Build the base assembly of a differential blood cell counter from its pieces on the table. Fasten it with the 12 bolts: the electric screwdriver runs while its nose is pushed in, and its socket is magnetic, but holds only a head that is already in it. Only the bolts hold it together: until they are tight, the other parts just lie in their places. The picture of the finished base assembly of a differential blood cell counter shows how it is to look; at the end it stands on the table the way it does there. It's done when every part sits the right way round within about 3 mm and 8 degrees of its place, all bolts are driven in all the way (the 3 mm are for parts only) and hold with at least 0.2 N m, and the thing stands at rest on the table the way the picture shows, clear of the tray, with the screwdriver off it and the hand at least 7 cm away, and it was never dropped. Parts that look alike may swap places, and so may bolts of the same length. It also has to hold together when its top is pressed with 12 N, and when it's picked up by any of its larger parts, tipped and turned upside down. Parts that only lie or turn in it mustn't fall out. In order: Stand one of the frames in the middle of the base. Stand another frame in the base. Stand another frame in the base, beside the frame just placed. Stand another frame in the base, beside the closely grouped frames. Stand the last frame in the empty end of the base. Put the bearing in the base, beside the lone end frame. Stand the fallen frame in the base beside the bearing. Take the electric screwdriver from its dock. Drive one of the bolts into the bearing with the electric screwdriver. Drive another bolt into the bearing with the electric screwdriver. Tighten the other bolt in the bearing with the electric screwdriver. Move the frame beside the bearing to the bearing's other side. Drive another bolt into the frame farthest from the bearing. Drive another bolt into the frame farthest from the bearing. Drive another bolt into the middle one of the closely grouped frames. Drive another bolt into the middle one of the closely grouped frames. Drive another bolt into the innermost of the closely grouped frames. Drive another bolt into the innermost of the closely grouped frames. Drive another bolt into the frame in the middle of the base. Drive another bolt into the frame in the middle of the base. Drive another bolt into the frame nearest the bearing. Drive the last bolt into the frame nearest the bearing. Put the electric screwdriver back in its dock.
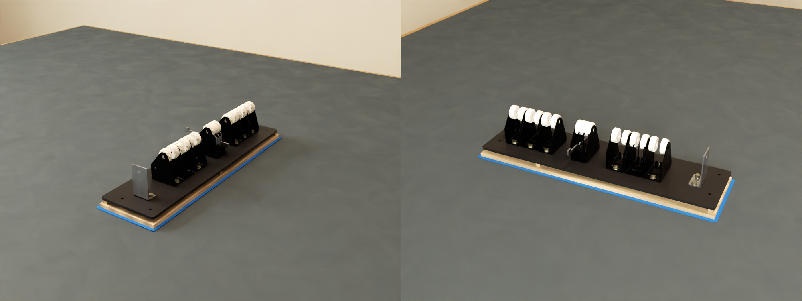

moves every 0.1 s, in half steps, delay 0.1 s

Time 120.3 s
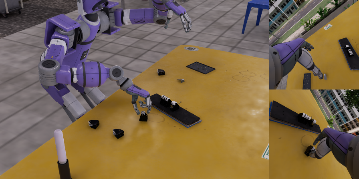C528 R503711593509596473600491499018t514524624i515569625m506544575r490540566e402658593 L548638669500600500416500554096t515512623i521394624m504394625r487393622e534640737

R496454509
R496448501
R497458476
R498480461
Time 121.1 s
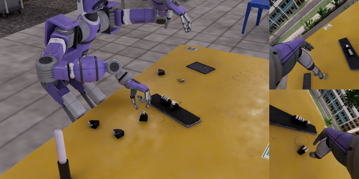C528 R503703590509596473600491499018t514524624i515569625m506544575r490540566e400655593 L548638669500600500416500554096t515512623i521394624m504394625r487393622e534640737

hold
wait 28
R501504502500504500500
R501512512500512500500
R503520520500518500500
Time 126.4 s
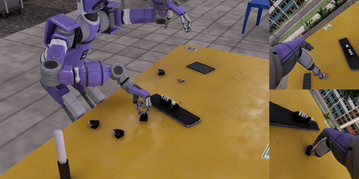C528 R503712593505596472598491484007t515532625i515564625m506544575r490540566e404659593 L548638669500600500416500554096t515512623i521394624m504394625r487393622e534640737

Rt500501500i500499500
Rt500505498i500496499m500500498r500500499
R500500500t500509497i501492498m500500497r500500497
Rt501509497m500500497
Rt501509497i502491497m500500497r500500497
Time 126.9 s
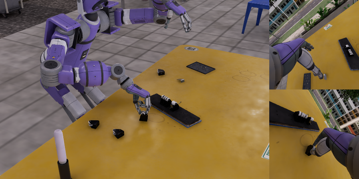C528 R503712593505596472598491484005t515534624i515563625m506544572r490540564e404659593 L548638669500600500416500554096t515512623i521394624m504394625r487393622e534640737

Rm500500497r500500497
Rm500500497
Rt501509498i501492498m500500497r500500497
Rm500500497
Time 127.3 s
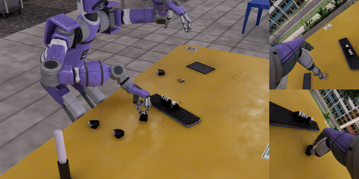C528 R503712593505596472598491484004t515534624i516563625m507544569r490540560e404659593 L548638669500600500416500554096t515512623i521394624m504394625r487393622e534640737

Rm500500497r500501497
Rm500500497
Rm500500497r500501498
Rr500501499
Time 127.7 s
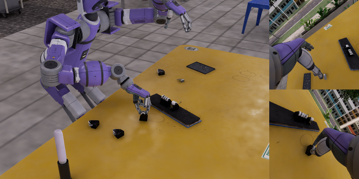C528 R503712594505596472598491484004t515534624i516563625m507544564r490542557e404659593 L548638669500600500416500554096t515512623i521394624m504394625r487393622e534640737

Rm500501498r500501499
Rr500501499
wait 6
R500494500
R500476500
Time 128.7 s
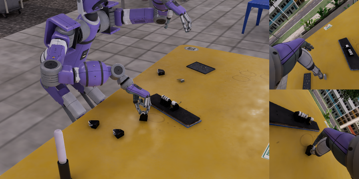C528 R503712594505596472598491484005t515534624i516563625m507545563r490543556e404659593 L548638669500600500416500554096t515512623i521394624m504394625r487393622e534640737

R513460503499496502500e513480496
R543454513493486506500
R574454519490474509500
R589460523491466511500
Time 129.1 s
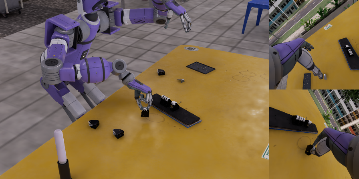C528 R511703595504595469600494494005t515534624i516563625m507545563r490543556e412656593 L548638669500600500416500554096t515512623i521394624m504394625r487393622e534640737

R598460523492462508500t502508498
R596462523493460506500
R598462525497456503500
R596462523499454498500
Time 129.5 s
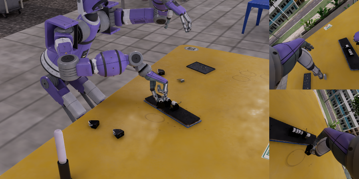C528 R531695600508594467597500522005t516534625i516563625m507545563r490543556e431653596 L548638669500600500416500554096t515512623i521394624m504394625r487393622e534640737

R595462521503452495500t500508497
R588466517504452491500
R581470515503454489500
R557482509503466489500
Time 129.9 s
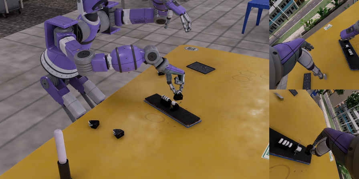C528 R550688604522594474585495553005t516534624i516563625m507545563r490543556e447652604 L548638669500600500416500554096t515512623i521394624m504394625r487393622e534640737

R537490506502478493500
R515498502
R504500501499498498500
hold
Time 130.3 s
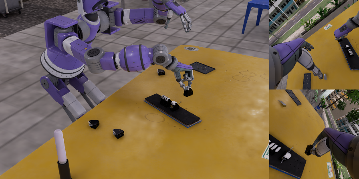C528 R555687605527594478579492561005t516534624i516563625m507545563r490543556e452653608 L548638669500600500416500554096t515512623i521394624m504394625r487393622e534640737

hold
hold
hold
Ri501491497
hold
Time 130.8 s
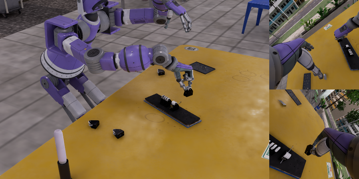C528 R555687605528594478579491561005t516534624i516563625m507545563r490543556e452653608 L548638669500600500416500554096t515512623i521394624m504394625r487393622e534640737

hold
Ri501492498
hold
hold
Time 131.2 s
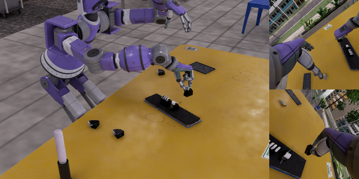C528 R555687605528594478579491561005t516534624i516563625m507545563r490543556e452653608 L548638669500600500416500554096t515512623i521394624m504394625r487393622e534640737

hold
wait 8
Rt500508498
hold
hold
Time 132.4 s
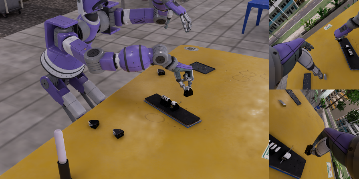C528 R555687605528594478579491561005t515534624i516563625m507545563r490543556e452653608 L548638669500600500416500554096t515512623i521394624m504394625r487393622e534640737

hold
Rt501508498
hold
R495506495
R484514486
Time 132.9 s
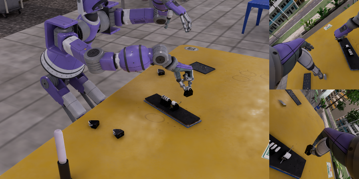C528 R554688605528594478579491561005t515534624i516563625m507545563r490543556e452653608 L548638669500600500416500554096t515512623i521394624m504394625r487393622e534640737

R473526476499500498500e469510479
R465532470
R467540472501500498500
R476546480
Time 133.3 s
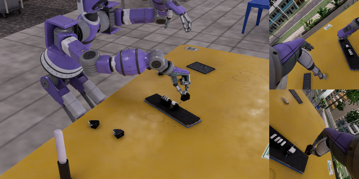C528 R548694600529593478579490561005t515534624i516563625m507545563r490543556e445656603 L548638669500600500416500554096t515512623i521394624m504394625r487393622e534640737

R486550487
R495550495
R498544501
R499528502
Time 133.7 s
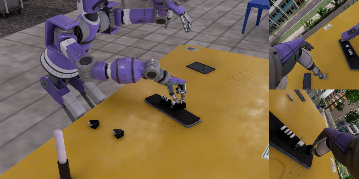C528 R546703598529593478579490561005t515534624i516563625m507545563r490543556e443662603 L548638669500600500416500554096t515512623i521394624m504394625r487393622e534640737

R499518502
R497512503
R497508503
R498504501
